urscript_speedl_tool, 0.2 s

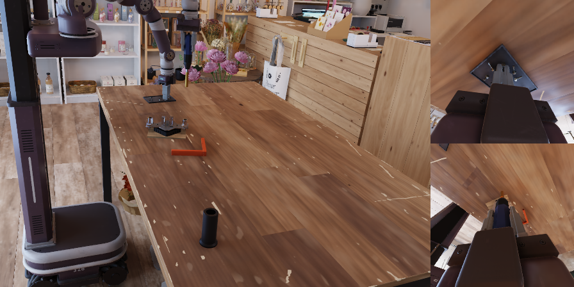R -90 331 1730, 0 100 0, 99 0 -16, 33. L -210 651 2033, -1 100 0, -39 -1 -92, 3. Base. Camera 1426, 3 40 91, 100 -7 0

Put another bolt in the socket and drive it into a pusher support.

speedl(in_tool([0.000, 0.000, 0.000, 0.00, 0.00, 0.00]), a=5) # right
rq_move(194) # right
speedl(in_tool([-0.005, -0.002, -0.031, 0.00, 0.00, 0.00]), a=5) # left
rq_move(255) # left
set_base([0.000, 0.000, 0.00])
